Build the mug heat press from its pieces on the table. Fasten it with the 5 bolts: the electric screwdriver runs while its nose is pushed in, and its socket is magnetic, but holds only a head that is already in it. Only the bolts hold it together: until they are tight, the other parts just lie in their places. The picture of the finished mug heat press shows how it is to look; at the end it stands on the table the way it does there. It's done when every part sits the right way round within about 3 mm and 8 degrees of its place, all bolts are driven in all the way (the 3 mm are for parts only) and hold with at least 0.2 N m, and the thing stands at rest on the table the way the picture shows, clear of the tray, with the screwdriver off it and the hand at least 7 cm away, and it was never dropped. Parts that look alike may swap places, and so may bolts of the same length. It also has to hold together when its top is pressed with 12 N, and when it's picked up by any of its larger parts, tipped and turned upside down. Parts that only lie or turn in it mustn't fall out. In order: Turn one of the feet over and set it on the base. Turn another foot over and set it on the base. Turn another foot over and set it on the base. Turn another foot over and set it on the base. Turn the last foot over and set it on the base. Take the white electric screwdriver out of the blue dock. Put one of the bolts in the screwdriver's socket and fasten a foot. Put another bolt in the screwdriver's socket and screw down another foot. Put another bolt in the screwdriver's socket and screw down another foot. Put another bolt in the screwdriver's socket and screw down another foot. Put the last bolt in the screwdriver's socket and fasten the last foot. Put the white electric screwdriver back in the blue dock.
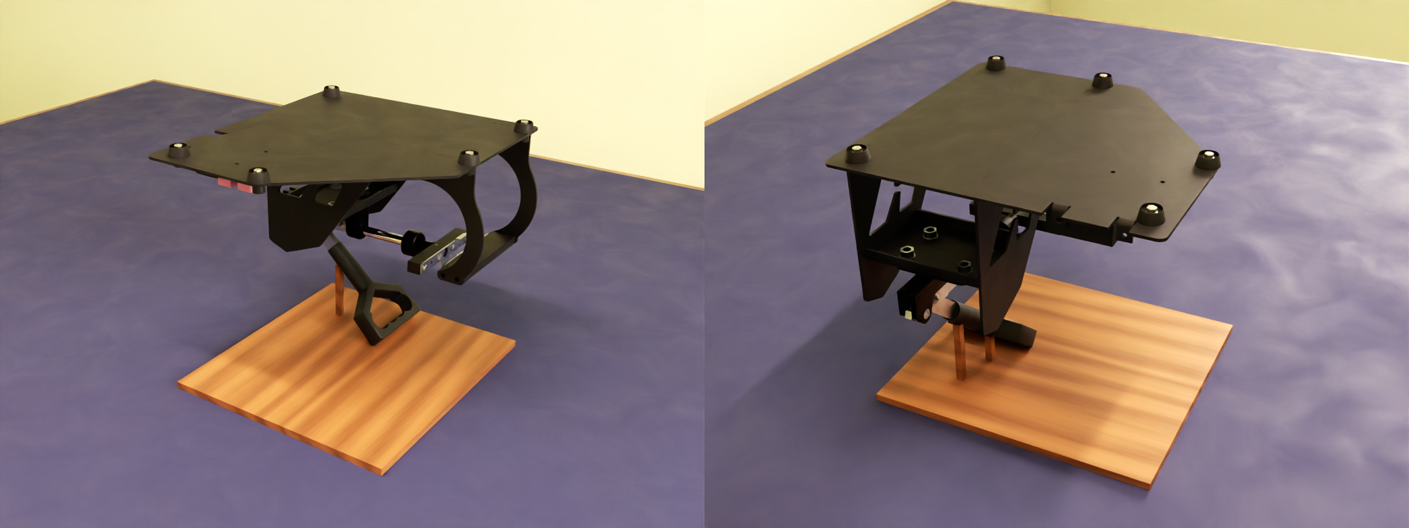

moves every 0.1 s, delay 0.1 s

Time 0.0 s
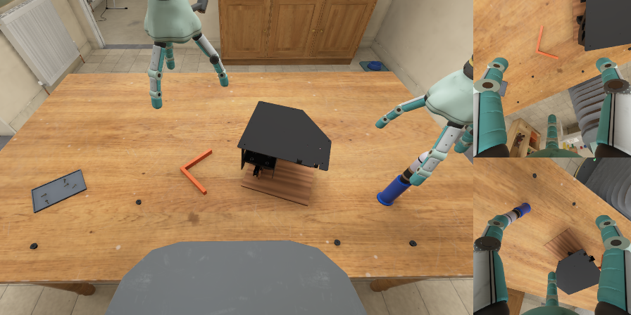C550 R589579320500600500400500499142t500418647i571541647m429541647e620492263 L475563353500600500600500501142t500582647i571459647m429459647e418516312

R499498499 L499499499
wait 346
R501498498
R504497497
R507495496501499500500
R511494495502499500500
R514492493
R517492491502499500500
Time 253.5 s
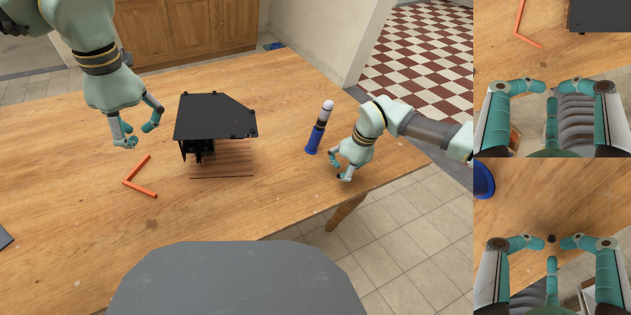C550 R583650353500600500564500423028t500479632i519511632m481511632e615571292 L445583329500600500585500553023t500520632i517490633m483490633e383522295

R500505499
R500505499
R500505499
R499504498
R499504498
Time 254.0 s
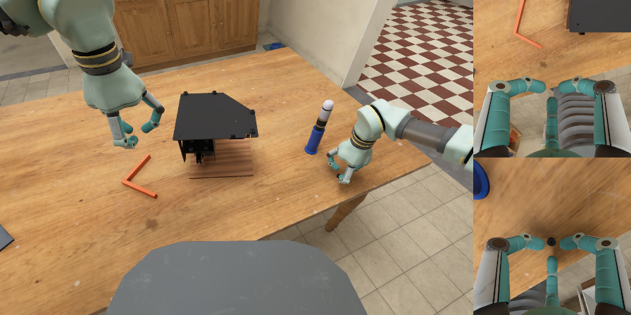C550 R583653353500600500564500423028t500479632i519511632m481511632e615573292 L445583329500600500585500553023t500520632i517490633m483490633e383522295

R500504498
R500504499
R500504499
R499505499
R499505499
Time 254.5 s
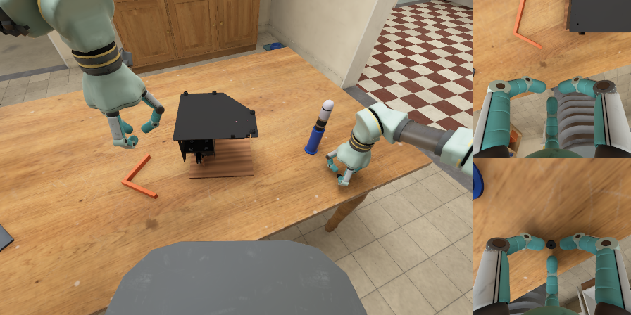C550 R583655352500600500564500423028t500479632i519511632m481511632e614574292 L445583329500600500585500553023t500520632i517490633m483490633e383522295

R499505499
R499503500
R499502500
R499501500
R500501499
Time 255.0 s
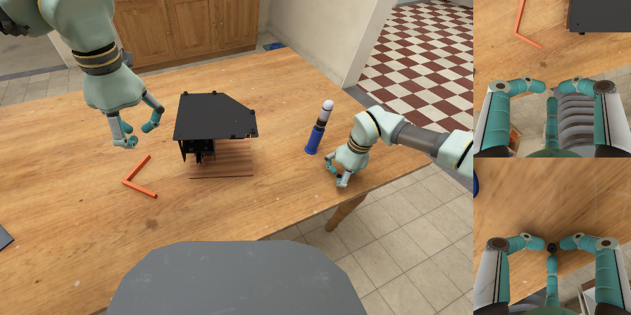C550 R583657353500600500564500423028t500479632i519511632m481511632e614575293 L445583329500600500585500553023t500520632i517490633m483490633e383522295

R500501499
R500502499
hold
R500498499
R499498499t500499501m500500501
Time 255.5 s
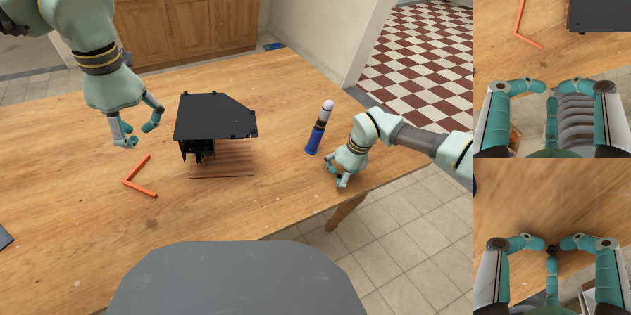C551 R586656355500600500565500424028t500478632i519511632m481511632e617574295 L448581329500600500584500554023t500520632i517490633m483490633e386521295

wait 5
Rm500499500
hold
hold
hold
R500497498t500503499i497499499m503499499
R501496498t500503498i496498498m504498498
hold
R500496499t500502499m503499499
hold
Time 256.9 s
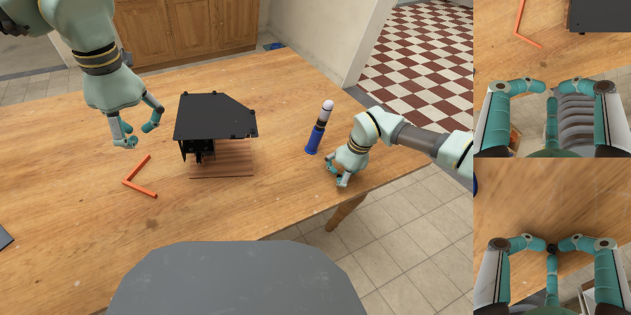C550 R583658353500600500564500423022t500481631i516509631m484509631e614575293 L445583329500600500585500553023t500520632i517490633m483490633e383522295

Ri499499500m501499500
Rt500501500m501499500
Rt500501500i499499500
R500499499t500502500i499499500m501499500
Ri498499500m501499500
Rm501499500
Rt500501500
Rt500501500i499500500m502499500
Rt500501500
Rt500501500i499499500
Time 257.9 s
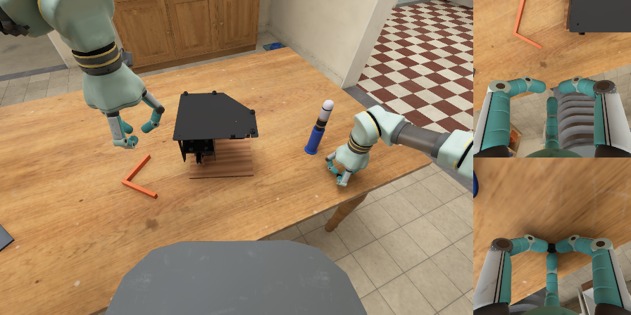C550 R583657353500600500564500423014t500484631i513507630m488507631e614575293 L445583329500600500585500553023t500520632i517490633m483490633e383522295

Rt500502500i499499500
Ri498499500m501500500
hold
Rm502499500
Rt500502500
Rm502499499
hold
Ri498499499m502498499
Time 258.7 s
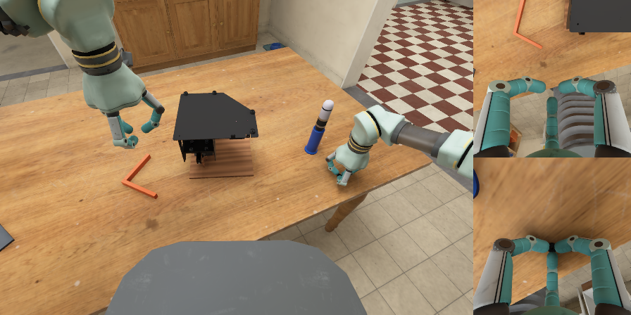C551 R586655354500600500565500424011t500486632i512507631m489507631e617573295 L448581329500600500584500554023t500520632i517490633m483490633e386521295

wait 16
Rt500502499i497499498m503498498
R499498499
R499497499
R500494499
R500489499t500502499i496498498
R499482499t500503498i496498497m504497497
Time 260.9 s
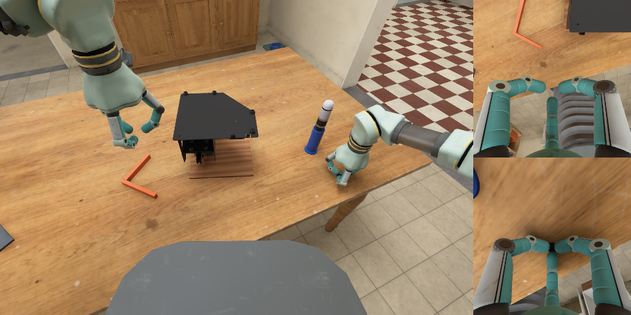C550 R583657353500600500564500423011t500486632i511507631m489506631e614575293 L446583329500600500585500553023t500520632i517490633m483490633e383522295

R493475498500498502500t500504498i494497497m506496497
R485469496500496504500t500505497m506496496
R473465492501493508500
R463462488501489512500i494496496
R455463484502485517500 L501499498500500498500
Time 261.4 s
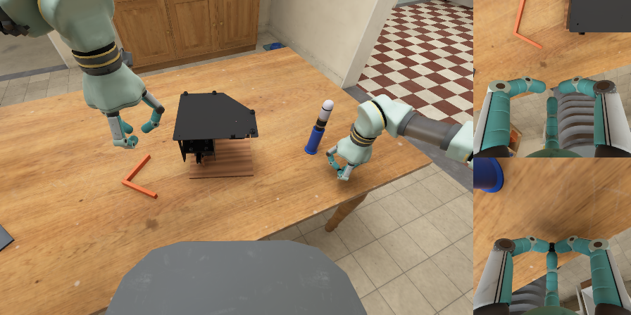C550 R579647352496600501567503426010t500487632i511507632m489506632e616570292 L445583329500600500585500553023t500520632i517490633m483490633e383522295

R449464482503482521500m507497495 L503499496500500494500
R445465480504479524500 L507500494500500486500
R442465480506477527500 L511502493500501476500t500501500m499500500
R441463480509476529500 L514503494501501468500
R441463481511476530500 L515503494501501462500
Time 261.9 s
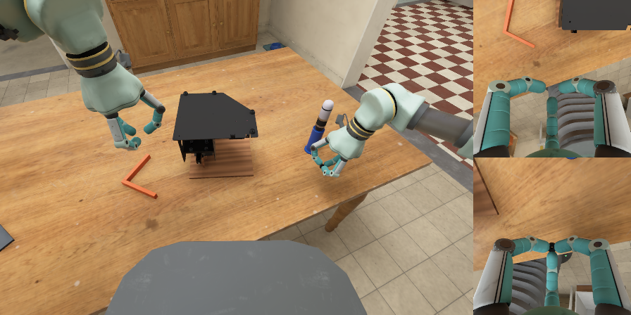C551 R561631347468595501580527446010t500487632i511507632m489506632e622567291 L451581328513599500584489554023t500520632i517490633m483490633e382525293

R443463482514477531500 L515502496501501459500
R445466482516477532500 L515501497501501457500
R446469481518479532500 L514501498501501456500
R447470481520480533500 L514502498502500456500i501499500m500499500
R445469481521483532500m506496496 L514503498502500456500
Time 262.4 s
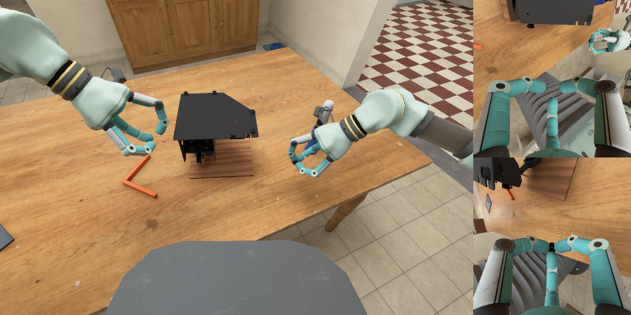C551 R537616341431573500572567482010t500487632i511506632m489506632e624573288 L460581328564577499566446552024t500520632i517490633m482490633e369544283

R442468482523485532500 L515503499502500457500
R441466482523487531500i493497495 L517503499501500457500
R441466482524489531500 L519503501501499457500e504554491
R442464482523492529500 L523504501501499462500
R443462483522494527500 L528503501501498471500
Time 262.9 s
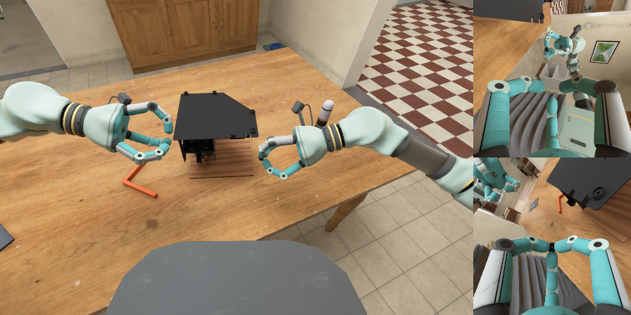C551 R512602334407537499536591521010t500487632i511507632m489506632e619587287 L467581327596527500523417551025t500521632i518489633m482489633e365565274

R445459485520496524500i494496495 L530501501501499481500
R449457488517498520500 L528499500
R460462491513499516500 L521499499
R472470494508500511500 L513498499
R485481497505500506500m507497496 L507498499
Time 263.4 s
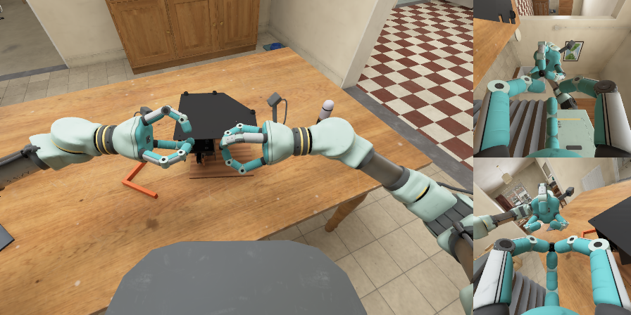C551 R490585328400506499504588547010t500487632i511507631m489506632e605600291 L478581328600500501499413550025t500521632i518489633m482489633e370578277

hold
hold
R500497499500500501500m507497495
hold
hold
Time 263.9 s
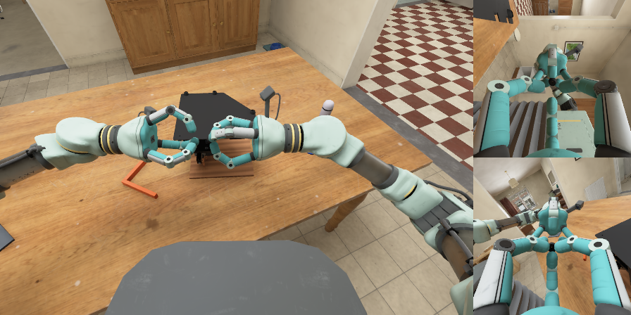C551 R486580328400500499500586551010t500487632i511507631m489506632e602601293 L479581328600500501499413550025t500521632i518489633m482489633e371579278

hold
L501499498
hold
hold
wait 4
Rt500504498
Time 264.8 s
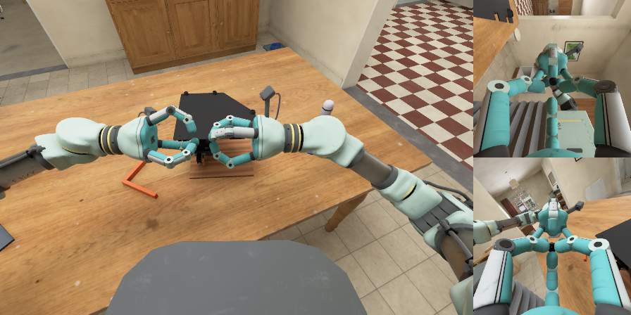C551 R488581328400500499499586550010t500487632i511507631m489506632e604603293 L482582328600500501499413550025t500521632i518489633m482489633e373580278

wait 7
Rt500505497
hold
hold
hold
hold
L501499499
L503499499
Ri494497496 L505499499
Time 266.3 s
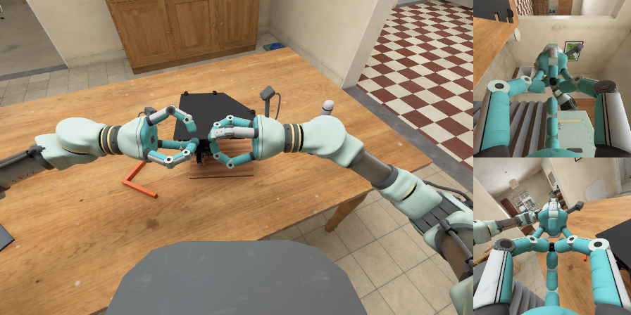C551 R488581328400500499499586550010t500487632i511506631m489506632e604603293 L482582328600500501499413550025t500521632i518489633m482489633e373580278

L509498498
L511498497
L513498497
L513498498
L512499498
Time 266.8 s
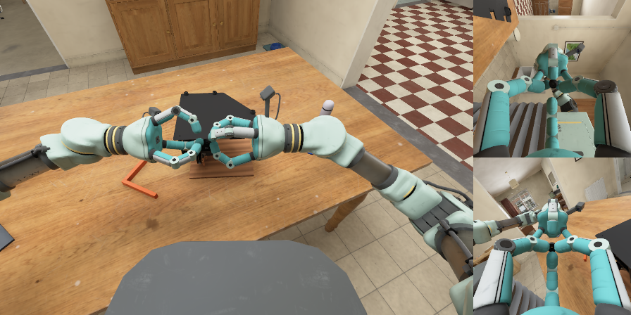C551 R488581328400500499499586550010t500487632i511506631m489506632e604603293 L485582328600500501499413550025t500521632i518489633m482489633e375580279

L510499498
L508499499
L507498499
L505499499
L504499498
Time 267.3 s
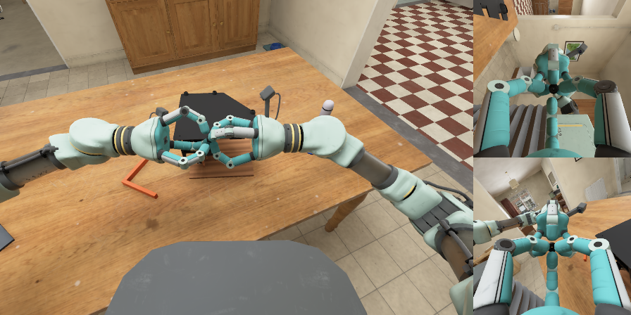C551 R488581328400500499499586550010t500487632i511506631m489506632e604603293 L489582328600500501499413550025t500521632i518489633m482489633e376581281

hold
hold
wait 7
Lt500499500i498501500m501501500
L502498499t500498499i497502498m503502498
L503498500t500496498i495503497m505504497
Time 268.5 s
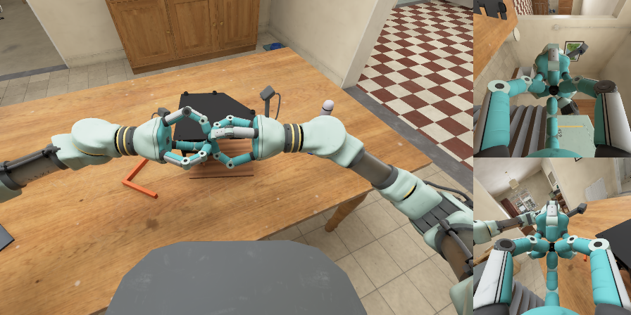C551 R486580328400500499499586550010t500487632i511506631m489506632e602602293 L487581327600500501499413550024t500520632i517490633m483490633e374580282

Lt500495498i494504496m507504496
L503498499i496503498m504503498
Lt500497499i496502498m504502498
L503499499t500497499i497502499m503502499
L502499499
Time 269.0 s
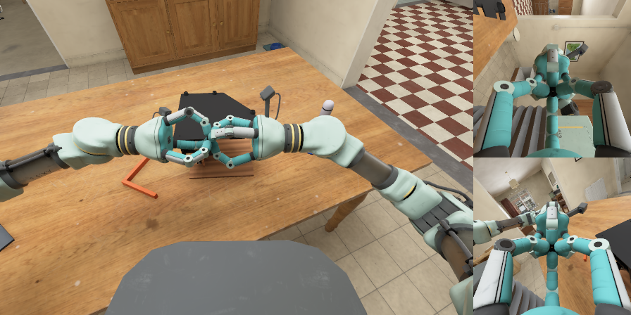C551 R488581328400500499499586550010t500487632i511506631m489506632e604603293 L490581328600500501499413550011t500515630i511494629m489493629e377581282

Lt500497499i497502499m504502499
R500499498 L502498499t500497499i496502499
hold
Rm506497496 L503498499t500497499m504502498
Rt500505496i493498496 Lm504503498
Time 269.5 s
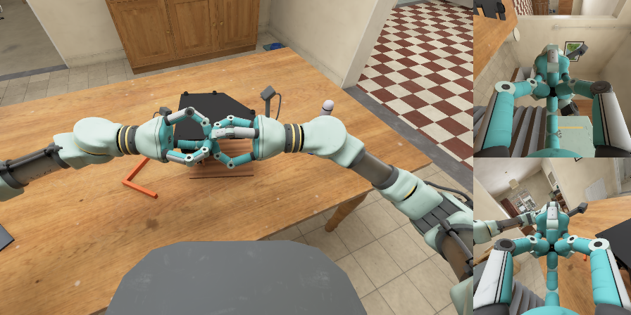C551 R489581328400500499499586550010t500487632i512506631m489506632e604603293 L491581328600500501499413550010t500514630i511494630m489494630e377581283

Li496503498
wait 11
Lm504503497
hold
hold
hold
Rt500503498i496499498m503499498
Rt500501500i499500500m501500500
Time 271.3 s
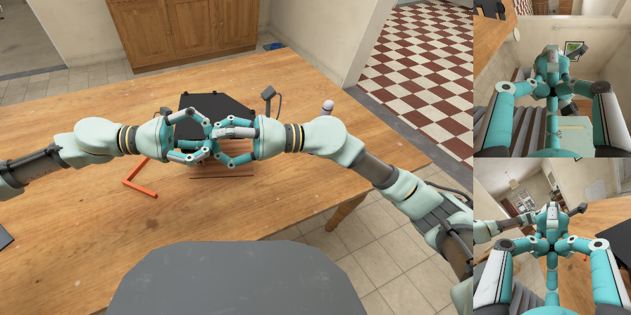C551 R489581328400500499499586550010t500487632i511506631m489506631e604603293 L491581328600500501499413550009t500514631i511494630m490494630e377581283

Rt500498500i501501500m499501500
Ri502501500m498501500 Li496503497
hold
Lt500497499
Rt500495500i505503501m495503501
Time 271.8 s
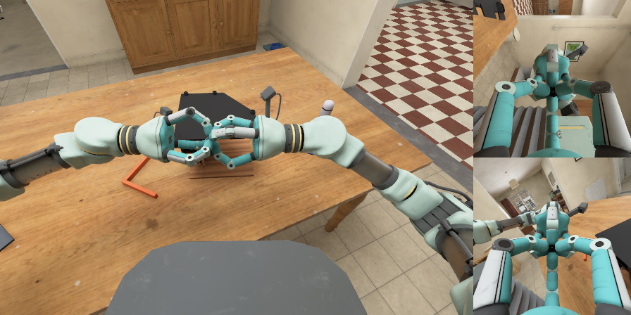C551 R486580328400500499499586550013t500485632i513507631m488507631e602602292 L488580328600500501499413550009t500514631i511494630m490494630e375580283

Rt500494500m493504502 Lt500497499
Rt500494500i503502501m493504502 L501499499
Rt500498500m497501501
Rt500501500m500500501
Rm501499500
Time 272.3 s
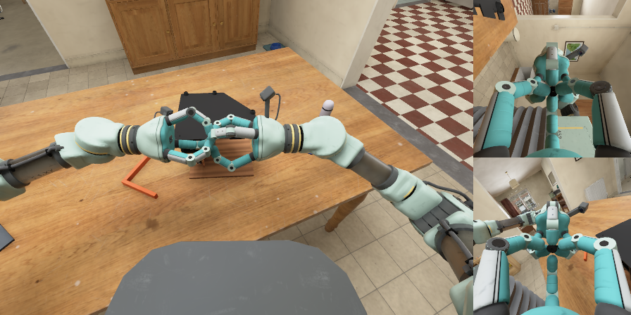C551 R488581328400500499499586550025t500480632i517510632m482510633e604603293 L491581328600500501499413550010t500514631i511494630m490494630e377581283

hold
hold
hold
hold
Lm503503498
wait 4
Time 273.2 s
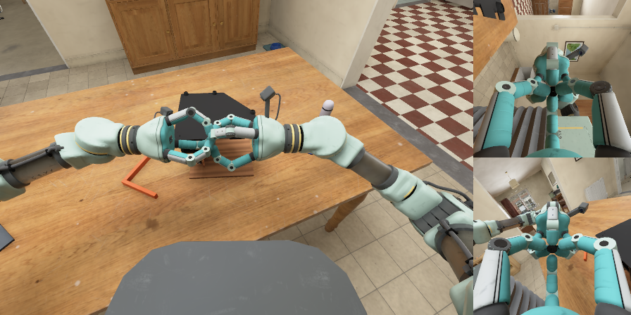C551 R488581328400500499499586550024t500480632i517510632m482510633e604603293 L491581328600500501499413550009t500514631i510494630m489494630e377581283

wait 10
Li497503498
hold
hold
hold
hold
hold
hold
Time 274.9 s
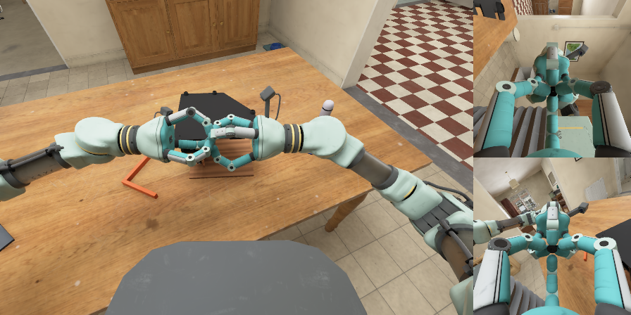C551 R488581328400500499499586550024t500480632i517510632m482510633e604603293 L491581328600500501499413550009t500514632i510495630m489494630e377581283

Lt500496498
R502499499 L500499499
R505499500 L499498499
R509499500 L495498499
R513498500 L491497499
R520498500500500498500 L484498500500500502500
R529498500499500495500 L476499503500500506500e488482493
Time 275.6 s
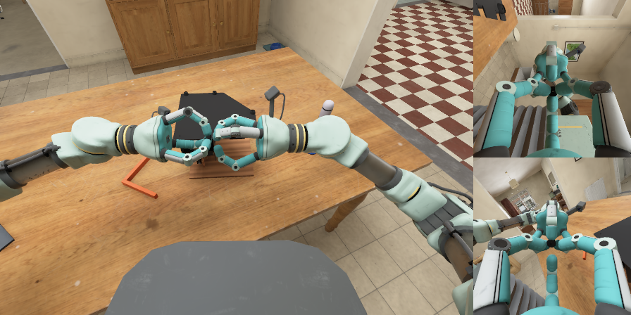C551 R491581328400500499499586550024t500480632i517510632m482510633e606603292 L489581328600500501499413550009t500514632i510495630m489494630e377581282

R540498501497500486500 L471500509501500514500
R549495502494500474500 L471502516501501525500
R554493502492502461500 L475502520501501534500
R557492502490504452500 L479502522501500539500i497502498
R557492502489507447500 L482502522501500541500
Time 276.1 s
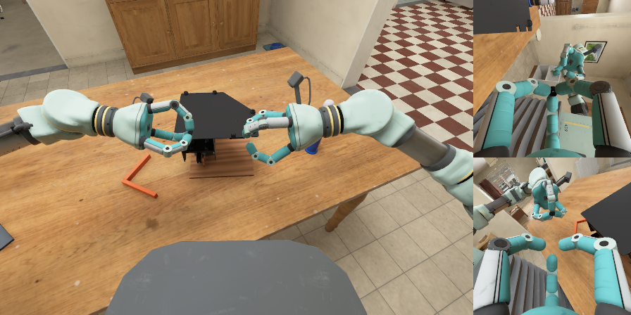C551 R506580329405530498527586545024t500480632i517510632m482510633e616585291 L476582333596527500524416549009t500514632i510495630m489494630e370566282

R556492502489509444500 L485501522501500541500
R555492502491511443500 L486501523501500542500
R553492503492512443500 L488501523501500542500
R554492503494513445500 L489502523501501542500e543440536
R555493503496512449500 L490504522501501542500m503504497
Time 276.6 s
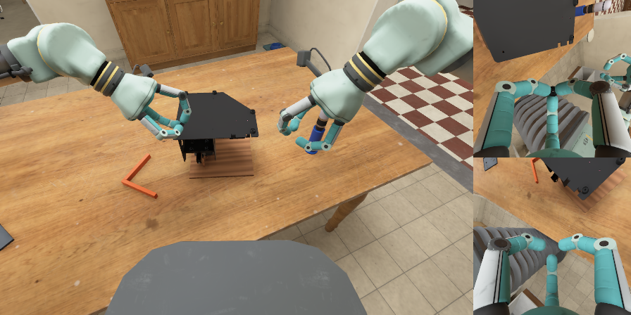C551 R530580330453588500585546526024t500480632i517510632m482510633e619549298 L469585343566575500566442548009t500514632i510495630m489494630e377543293

R550494502498510458500 L490506522501501542500
R539497501499507470500 L490510523501501542500
R525498500500504482500 L490514522501501538500t500496497
R513499500 L492520519500501532500
L494522513500501522500m504503497
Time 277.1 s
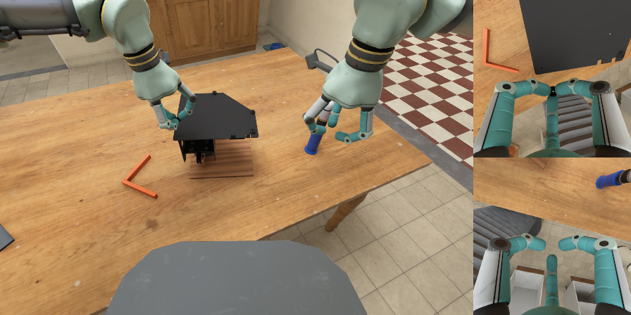C551 R551580332498600500599502514024t500480632i517510632m482510633e615530301 L466591352515599500588487546009t500514632i510495630m489494630e401523307

L496521507
L497516502
R498499498 L498511500
L499506499
hold
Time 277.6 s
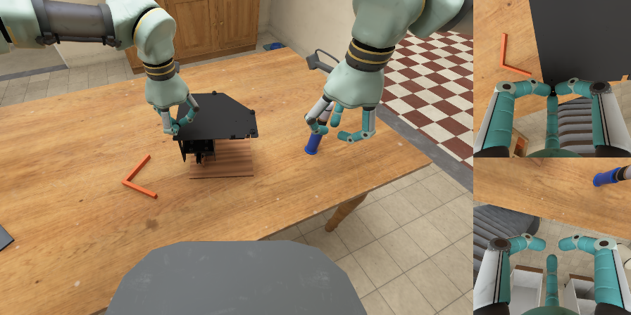C550 R546582329500600500599500513024t500480632i517510632m482510633e608531298 L458601353501600500589500545009t500514631i510495630m489494630e405525310

hold
Li497501499
hold
hold
hold
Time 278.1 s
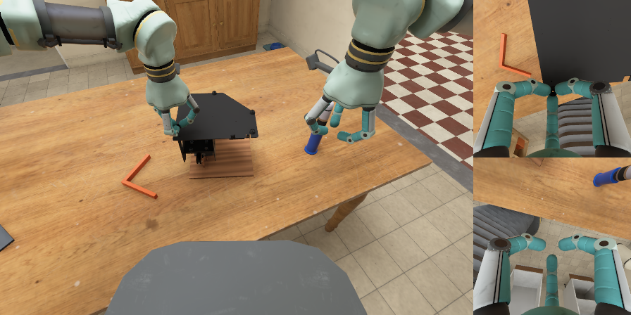C550 R546582329500600500599500513024t500480632i517510632m482510633e608531298 L459602354501600500589500545009t500514631i510494630m489494631e405525311

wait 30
L500501499
L500503499
L500505498
L500506498i498501499
L499506498m505503497
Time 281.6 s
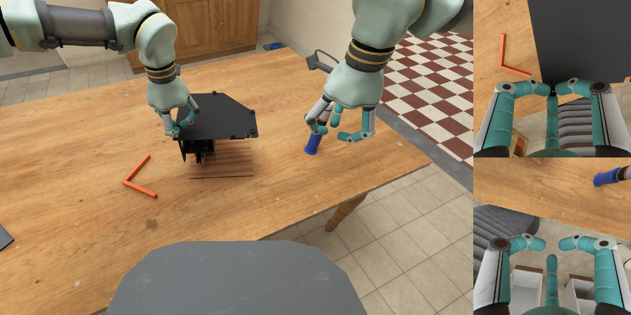C550 R546582329500600500599500513024t500480632i517510632m482510633e608531298 L459603354501600500589500545009t500514631i510494630m489494631e405526311

L499505499
L499505499
L499505498
L499506498
L498506498
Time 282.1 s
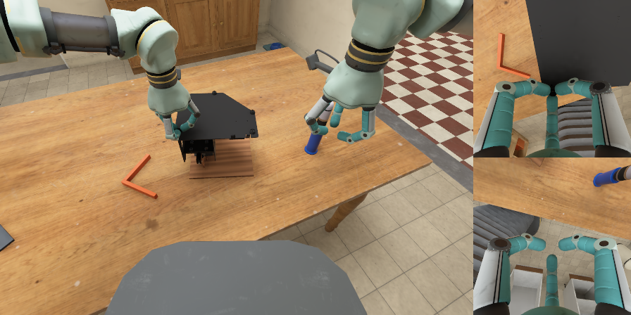C550 R546582329500600500599500513024t500480632i517510632m482510633e608531298 L459605353501600500589499545009t500514631i510494630m489494631e404527311

L499506499m504503496
L499505499
L499504499
hold
L499501499
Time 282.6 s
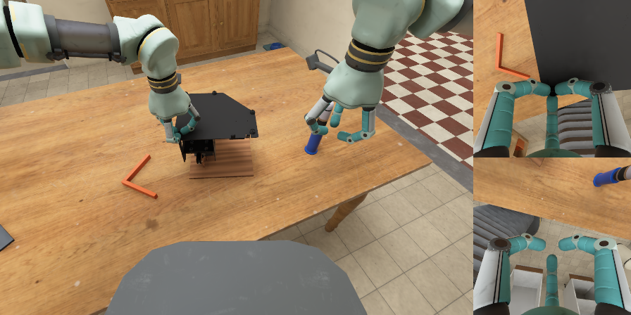C550 R546582329500600500599500513024t500480632i517510632m482510633e608531298 L458608353501600500589500545009t500514631i510494630m489494630e404529312

L500501499
L500501499
L500501499
L500501499
L500499499
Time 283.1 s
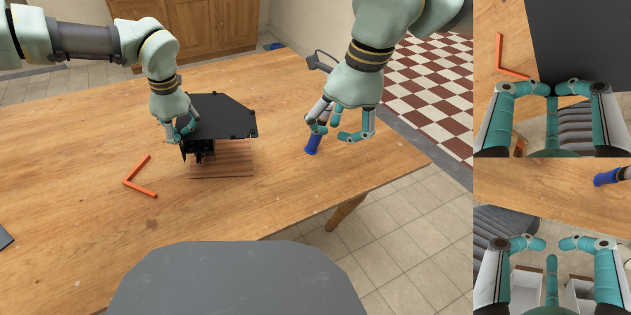C550 R546582329500600500599500513024t500480632i517510632m482510633e608531298 L458609354501600500589499545009t500514631i510494630m489494630e404530312

Li498502499
hold
hold
hold
hold
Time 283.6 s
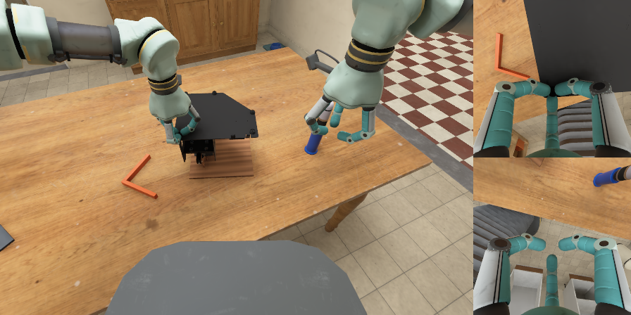C550 R546582329500600500599500513024t500480632i517510632m482510633e608531298 L458609354501600500589499545009t500514631i510494630m489494630e404530312

hold
hold
Lt500497498m505503497
hold
hold
L500498498
